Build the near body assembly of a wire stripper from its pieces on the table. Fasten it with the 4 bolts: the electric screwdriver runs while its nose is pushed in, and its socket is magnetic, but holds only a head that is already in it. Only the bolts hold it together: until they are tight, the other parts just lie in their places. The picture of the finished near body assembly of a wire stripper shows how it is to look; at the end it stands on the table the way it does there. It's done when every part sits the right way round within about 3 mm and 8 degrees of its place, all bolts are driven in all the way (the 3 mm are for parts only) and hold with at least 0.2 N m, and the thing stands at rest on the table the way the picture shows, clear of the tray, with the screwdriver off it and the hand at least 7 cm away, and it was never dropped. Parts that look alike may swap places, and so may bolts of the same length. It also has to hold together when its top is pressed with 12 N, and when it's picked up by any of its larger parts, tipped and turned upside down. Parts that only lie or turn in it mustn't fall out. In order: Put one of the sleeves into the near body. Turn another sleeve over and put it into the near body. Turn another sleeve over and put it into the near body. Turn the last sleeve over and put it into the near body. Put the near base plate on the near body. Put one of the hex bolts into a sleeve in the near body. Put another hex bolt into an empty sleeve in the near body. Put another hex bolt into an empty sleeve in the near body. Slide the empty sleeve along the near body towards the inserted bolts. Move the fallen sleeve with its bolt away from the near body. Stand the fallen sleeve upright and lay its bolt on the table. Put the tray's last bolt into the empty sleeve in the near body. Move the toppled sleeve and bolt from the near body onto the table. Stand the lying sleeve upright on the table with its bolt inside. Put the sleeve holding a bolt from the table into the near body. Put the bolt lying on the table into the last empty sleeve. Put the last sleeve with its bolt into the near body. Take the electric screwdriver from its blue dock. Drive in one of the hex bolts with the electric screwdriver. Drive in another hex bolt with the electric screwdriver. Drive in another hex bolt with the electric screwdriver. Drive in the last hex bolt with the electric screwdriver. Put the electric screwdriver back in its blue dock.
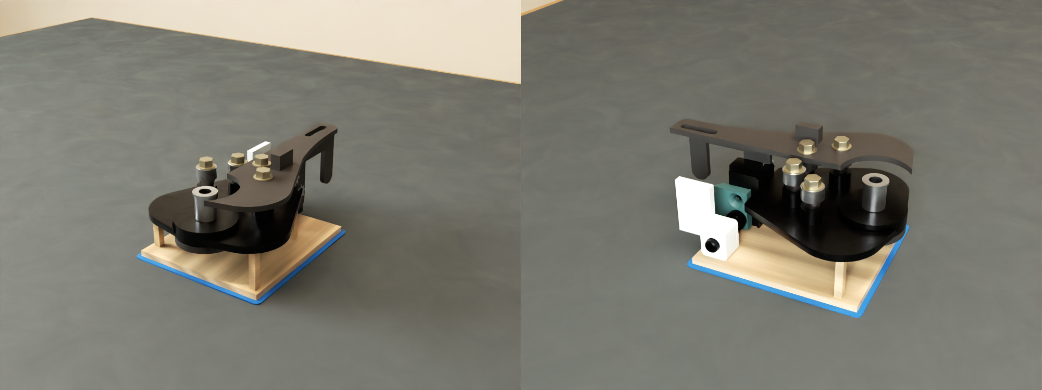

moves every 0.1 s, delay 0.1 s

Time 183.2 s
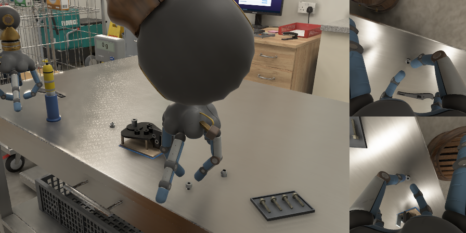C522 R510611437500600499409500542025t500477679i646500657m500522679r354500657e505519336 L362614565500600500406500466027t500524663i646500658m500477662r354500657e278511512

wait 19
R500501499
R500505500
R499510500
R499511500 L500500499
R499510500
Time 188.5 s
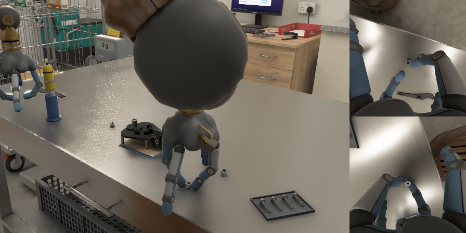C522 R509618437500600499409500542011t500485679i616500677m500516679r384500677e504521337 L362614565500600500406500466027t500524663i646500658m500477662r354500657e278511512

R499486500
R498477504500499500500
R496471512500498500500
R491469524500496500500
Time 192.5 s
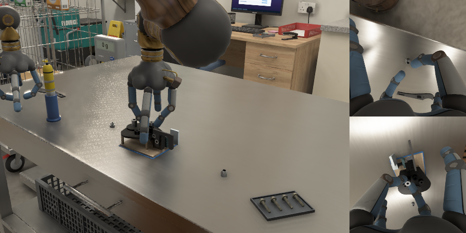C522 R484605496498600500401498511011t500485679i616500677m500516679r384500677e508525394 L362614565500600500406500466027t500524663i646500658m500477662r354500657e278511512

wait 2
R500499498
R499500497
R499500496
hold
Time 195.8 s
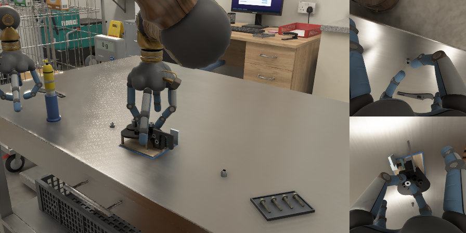C522 R484605495498600500401498512022t500479679i624500673m500521679r376500674e508525394 L362614565500600500406500466027t500524663i646500658m500477662r354500657e278511512

Ri516500489r481500487
Ri512500490r487500490
Ri510500492r491500493
hold
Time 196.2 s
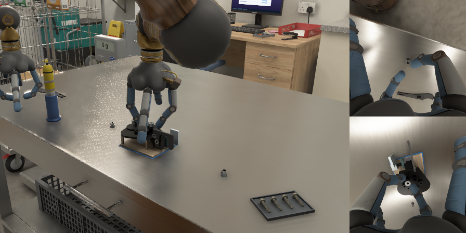C522 R484605495498600500401498512023t500479679i642500661m500522679r358500661e508525394 L362614565500600500406500466027t500524663i646500658m500477662r354500657e278511512

Rr495500496
R500498499i501500499r497500497
R500496499
R500493499
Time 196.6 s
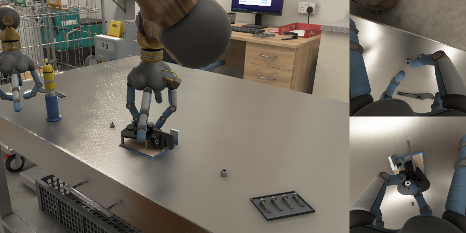C522 R484604496498600500401498512023t500479679i645500658m500522679r355500658e508525394 L362614565500600500406500466027t500524663i646500658m500477662r354500657e278511512

R500488498
R500485498t500499500
R500484499
R500486500
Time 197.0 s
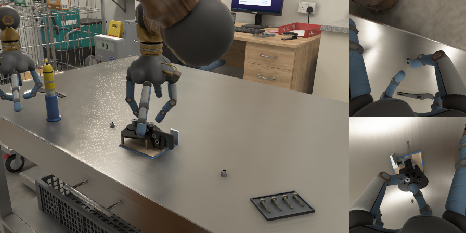C522 R484599496498600500401498511024t500478679i646500658m500522679r354500658e510524394 L362614565500600500406500466027t500524663i646500658m500477662r354500657e278511512

R500492500
hold
hold
hold
hold
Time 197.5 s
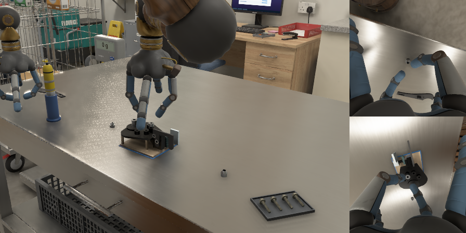C522 R484597496498600500401498512024t500478679i646500658m500522679r354500658e510523394 L362614565500600500406500466027t500524663i646500658m500477662r354500657e278511512

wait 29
L499507499
L498516499
L498518499
L498516500
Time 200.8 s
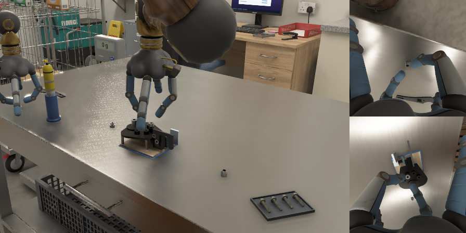C522 R484597496498600500401498512024t500478679i646500658m500522679r354500658e510523394 L361620565500600500406499466027t500524663i646500658m500477662r354500657e279513512

L499514499
L500512498
L501506498
L500504498t500500501m500500501
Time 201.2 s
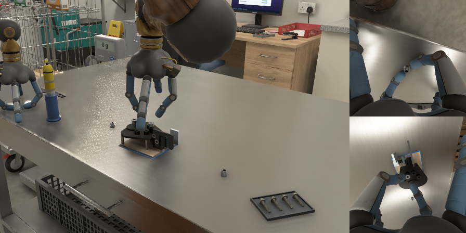C522 R484597496498600500401498512024t500478679i646500658m500522679r354500658e510523394 L361624565500600500406500466026t500523662i646500658m500477661r354500657e281514511

Lt500497501m500503501
hold
Lt500497502m500503502
Lt500498502m500502502
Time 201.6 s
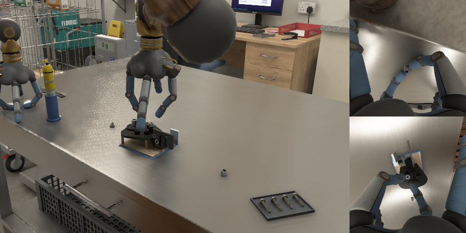C522 R484597496498600500401498512024t500478679i646500658m500522679r354500658e510523394 L361624565500600500406500466019t500519661i646500658m500481661r354500657e281514511

Lt500498502m500503502
Lt500497502m500503502
Lt500497502m500503502
Lt500502501m500499501
Lt500501500i498500502m500500499r502500502
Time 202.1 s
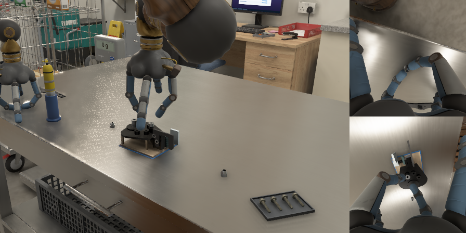C522 R484597496498600500401498512024t500478679i646500658m500522679r354500658e510523394 L361624565500600500406500466013t500516662i646500658m500483662r354500657e281514511

Li496500503r504500504
Lt500500501i495500504m500501501r505500504
Li496500504r504500504
Li493500505r504500503
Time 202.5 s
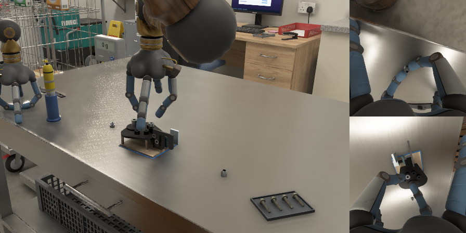C522 R484597496498600500401498512024t500478679i646500658m500522679r354500658e510523394 L361624565500600500406500466013t500516660i642500661m500483660r358500661e281515511

Lr505500504
Li495500504r505500504
Li495500504r505500504
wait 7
R500498499
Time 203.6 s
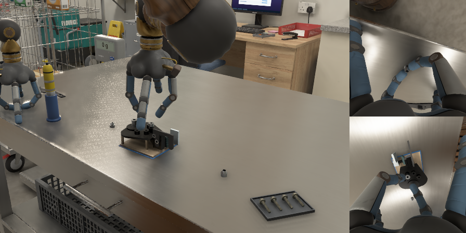C522 R484597496498600500401498512024t500478679i646500658m500522679r354500658e510523394 L361624565500600500406500466013t500516661i639500663m500484661r359500662e281514511

R502493498503500502500 L499498499
R504487498505500505500 L498492498
R505483497507499507500 L500483498t500499500
R505480497508499508500 L502474498e494490507
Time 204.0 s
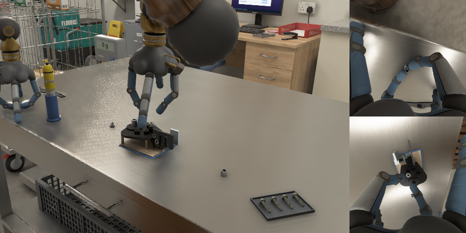C522 R485592496492599506401491511024t500478679i646500658m500522679r354500658e511524388 L361620565500600500406500466014t500517662i635500666m500483662r363500665e279513511

R506479497509499508500 L501463499r501500501
R507480497509499508500 L500454500m500502499r501500501
R507480498509499508500 L500450499r501500500
R507480498508499508500 L500450499r499500499
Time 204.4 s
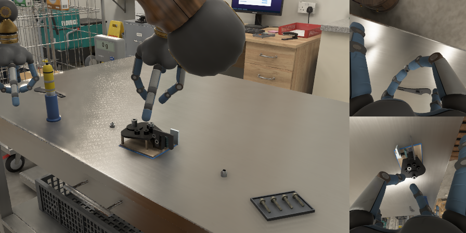C522 R487583496480596519403478507024t500478679i646500658m500522679r354500658e511525378 L361602565500600501406500466013t500517662i635500667m500484662r364500666e274506513

R506480498508499508500 L499451499r499500499
R505481497509499509500 L499451500r501500501
R505481498509499509500 L500449500
R504481499509499508500 L502448498r502500501
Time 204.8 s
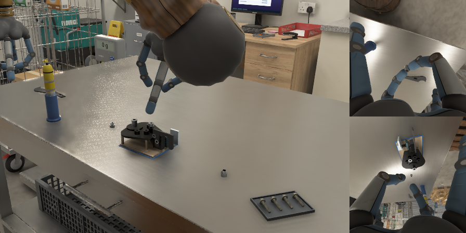C522 R489574496468589531406465502024t500478679i646500658m500522679r354500658e509526371 L361580565500600500406500466013t500517662i635500667m500484662r365500666e269498516

R503481500509499508500 L508450495499500499500e499481514
R503482501508499508500 L516455492498500498500
R502483502508498508500 L523462489494501493500
R501483502509499508500 L528470487491502488500
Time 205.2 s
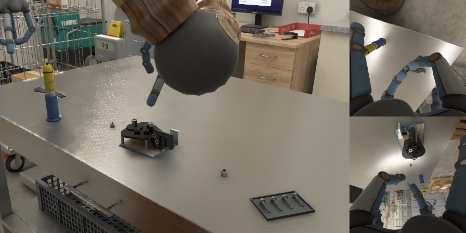C522 R490566497457581540411455495024t500478679i646500658m500522679r354500658e507528367 L367561562505600497406504466013t500517662i635500667m500484662r366500667e269493520

R500486502508499508500 L533475486490503485500
R501490501508499507500 L538478484490503484500
R501492501508499507500 L541481483490502484500
R500493501508499508500 L543482482489502485500
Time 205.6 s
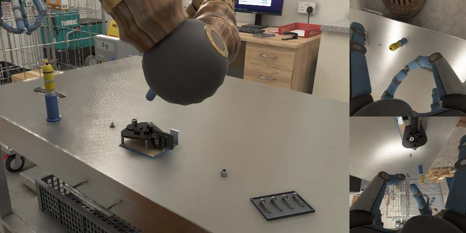C522 R490561499448570549417446488024t500478679i646500658m500522679r354500658e502531365 L384551556527595482407520468013t500517662i635500667m500484662r366500667e273499520

R500493501509499508500 L543483482489502485500e520518503
R499494501509499508500 L543485483490503484500
R499494501509499508500 L542488484491502484500m501502499
R499494502509499508500 L542490484490502484500
